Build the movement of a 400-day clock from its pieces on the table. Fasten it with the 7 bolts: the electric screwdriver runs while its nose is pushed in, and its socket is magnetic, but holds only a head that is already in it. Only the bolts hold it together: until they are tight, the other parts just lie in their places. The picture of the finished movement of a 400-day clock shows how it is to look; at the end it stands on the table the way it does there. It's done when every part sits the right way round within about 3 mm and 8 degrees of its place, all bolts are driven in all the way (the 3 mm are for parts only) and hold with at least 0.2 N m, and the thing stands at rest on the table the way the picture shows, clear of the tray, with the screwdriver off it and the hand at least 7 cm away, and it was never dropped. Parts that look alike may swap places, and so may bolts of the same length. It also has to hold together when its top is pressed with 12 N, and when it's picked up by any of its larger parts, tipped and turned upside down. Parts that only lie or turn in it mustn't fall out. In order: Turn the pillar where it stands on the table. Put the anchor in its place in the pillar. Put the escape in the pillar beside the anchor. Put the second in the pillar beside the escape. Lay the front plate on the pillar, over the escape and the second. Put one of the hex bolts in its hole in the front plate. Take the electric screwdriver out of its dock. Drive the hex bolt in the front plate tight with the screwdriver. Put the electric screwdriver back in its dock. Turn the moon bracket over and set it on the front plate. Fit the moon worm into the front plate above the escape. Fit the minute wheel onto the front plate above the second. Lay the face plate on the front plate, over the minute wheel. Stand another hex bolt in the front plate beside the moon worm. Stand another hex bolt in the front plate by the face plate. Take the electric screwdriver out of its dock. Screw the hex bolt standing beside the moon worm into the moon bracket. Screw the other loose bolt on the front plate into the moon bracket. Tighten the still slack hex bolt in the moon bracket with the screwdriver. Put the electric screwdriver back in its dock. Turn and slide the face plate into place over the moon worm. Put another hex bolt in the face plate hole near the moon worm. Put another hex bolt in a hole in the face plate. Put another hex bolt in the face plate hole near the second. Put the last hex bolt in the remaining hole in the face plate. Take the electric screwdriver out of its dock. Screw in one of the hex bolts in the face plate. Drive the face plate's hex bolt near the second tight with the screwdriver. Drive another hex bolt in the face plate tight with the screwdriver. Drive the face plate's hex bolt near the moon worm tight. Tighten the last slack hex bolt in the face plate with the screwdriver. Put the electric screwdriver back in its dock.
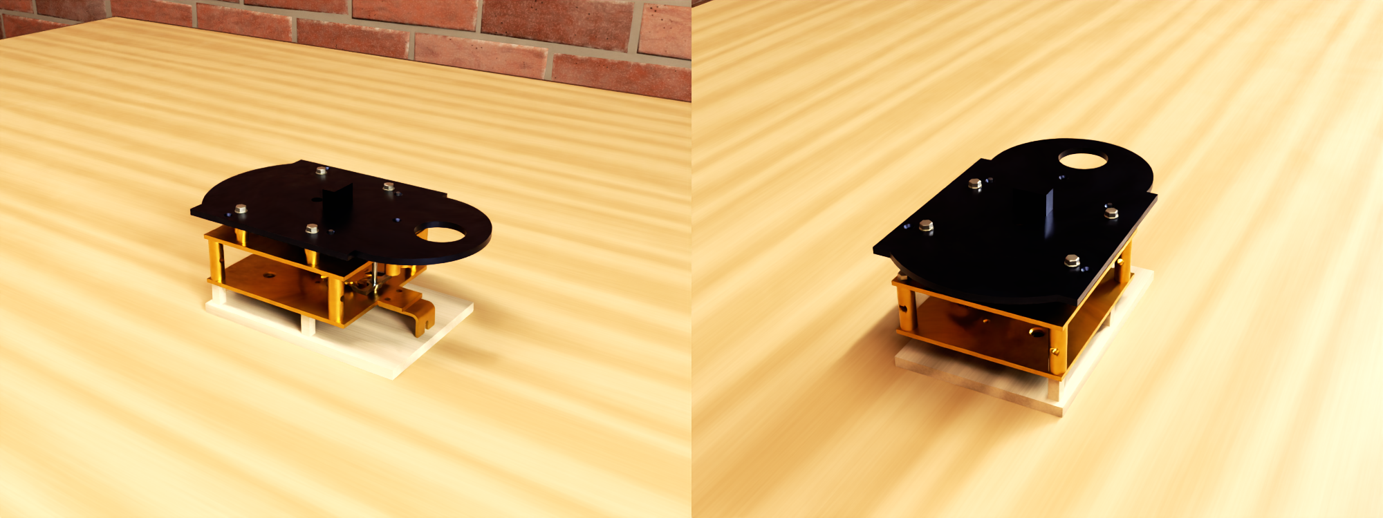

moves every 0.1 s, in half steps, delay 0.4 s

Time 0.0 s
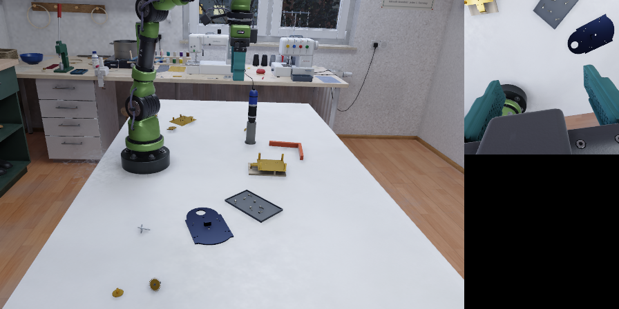C524 R506552497500600499506499400094e443514537

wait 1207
R504508505
R507516510
R516532519
R526546526500502500500
R531560535
R533568539500502500500
R537576544
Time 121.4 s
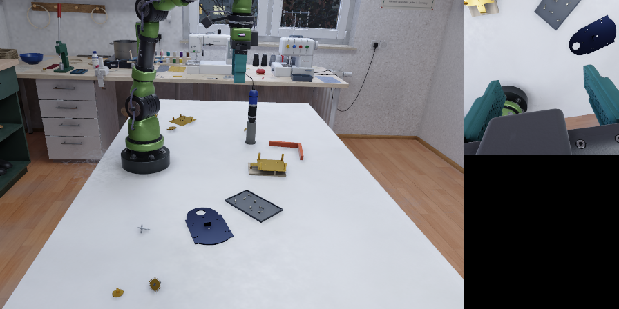C524 R508556500500600499506499400094e443514538

R540582547500502500500
R542582548
R539578548501502498500
R539576545
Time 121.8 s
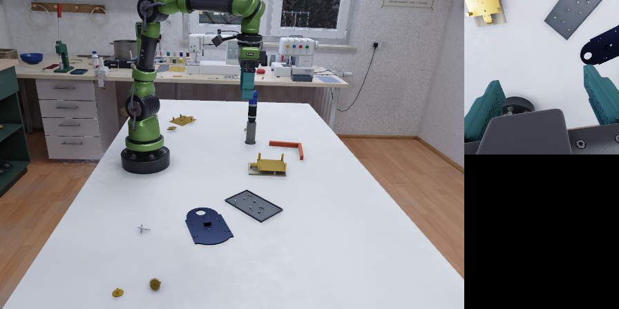C524 R516571508500600499504499400094e445514539

R538578543
R539578545498502499500
R539578545
R538580547500502500500
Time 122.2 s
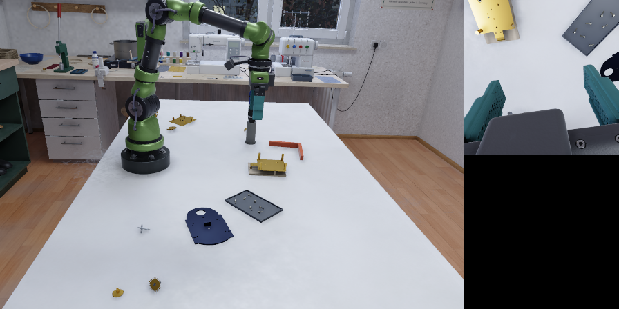C524 R524588518500600500503500400094e451515538

R538584547
R538580547501502498500
R536572543
R532564538501502498500
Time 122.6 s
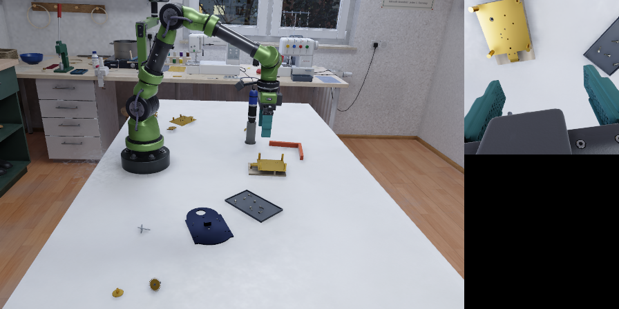C524 R533606528500600499501499400094e462519538

R528558533
R520542524
R514524515
R507510507
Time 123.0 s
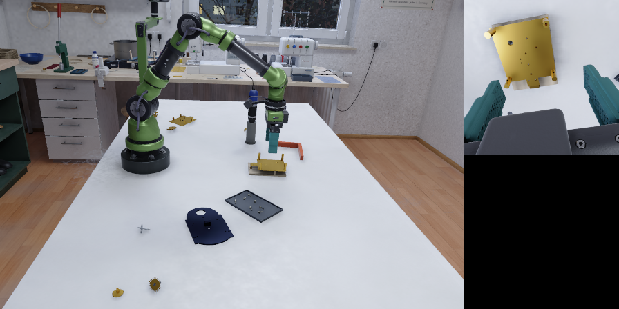C524 R541622538500600500500500400094e474526540

hold
hold
hold
hold
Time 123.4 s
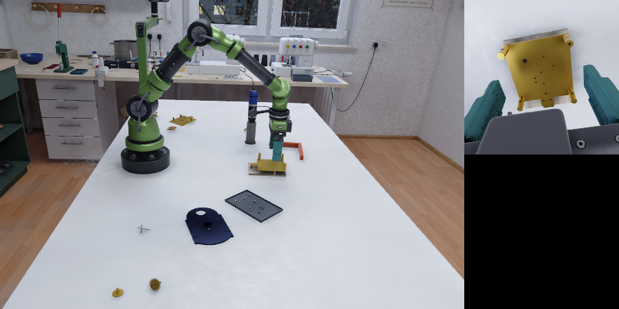C524 R544628541501600500500500400094e478529541

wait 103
R500506500
R500512500
R500522500499502502500
R502530501
R502532501
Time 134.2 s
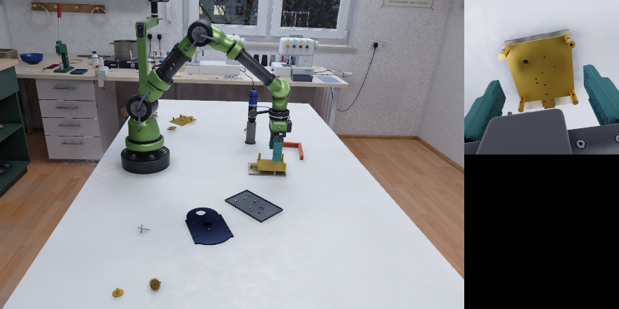C524 R544628541501600500500500400094e478529541

R499530502
R500524500
R500518500
R501512498
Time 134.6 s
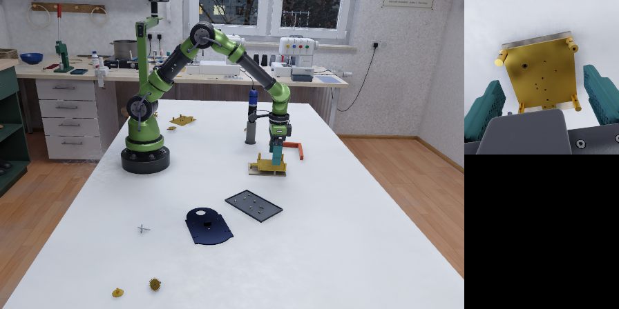C524 R544634542500600499499499400094e481532541

R500506500
R500502500
hold
R500500500500500500460
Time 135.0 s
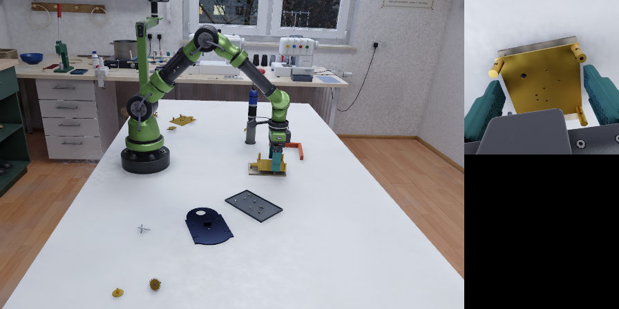C524 R544639542500600499499499400094e483534541

R500500500500500500460
R500500500500500500460
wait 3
R500500500500500500460
R500500500500500500490
R500500500500500500490
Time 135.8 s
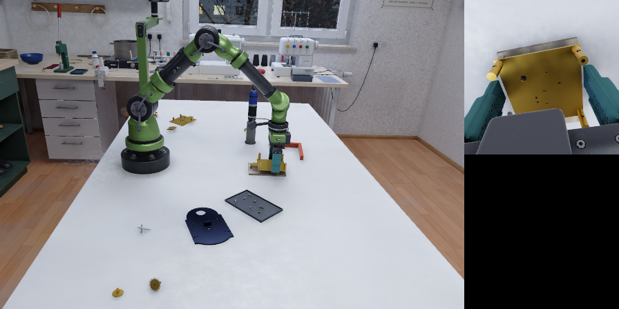C524 R544639542500600499499499400087e483534541

R500500500500500500490
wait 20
R501500498500504500500
R500500497500512500500
R499500494500524500500
R499502492500532500500
R499502492500540500500
R497502490500546500500
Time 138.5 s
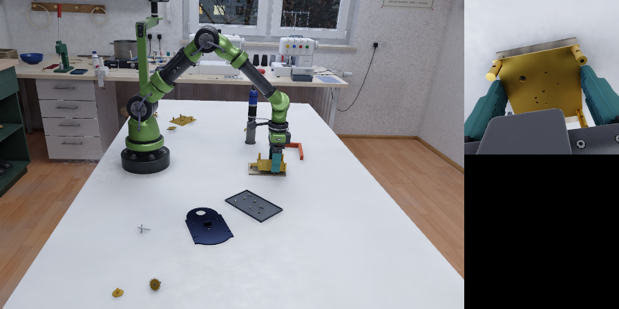C524 R544639542500600499497499400087e483534541

R494502491500546500500
R496502492500546500500
R493502493500548500500
R493502493500548500500
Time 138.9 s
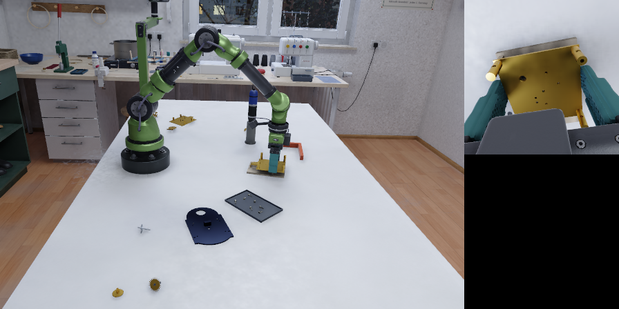C524 R544639540500600499472499404087e483533542

R492502494500546500500
R492502494500546500500
R494502495500542500500
R494502495500536500500
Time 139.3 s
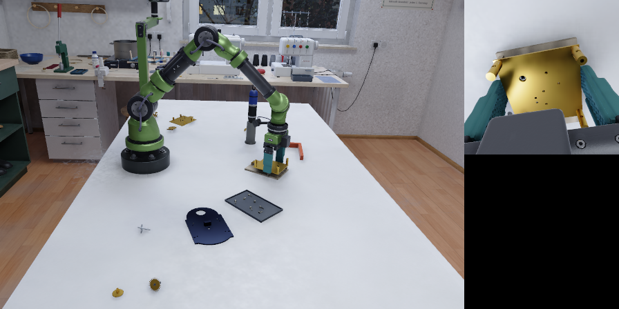C524 R542639538500600499441499419087e483533544

R495502496500526500500
R498502499500516500500
hold
hold
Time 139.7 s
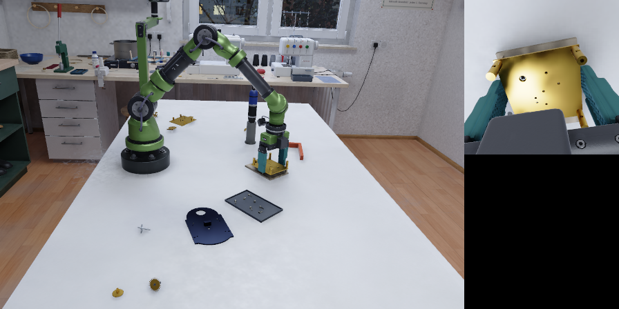C524 R541639537500600499418499442087e482532546

hold
hold
hold
hold
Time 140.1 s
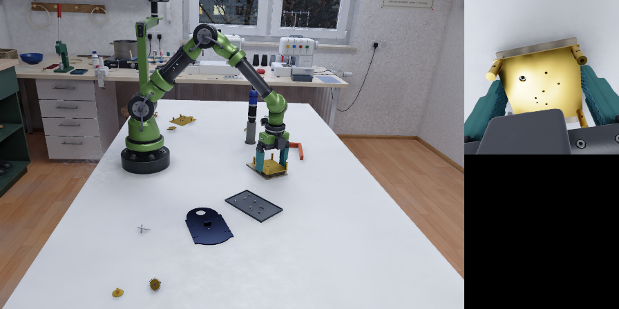C524 R541639537500600499413499451087e482532546

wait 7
R500502500500500500514
hold
hold
hold
R500502500
hold
hold
hold
hold
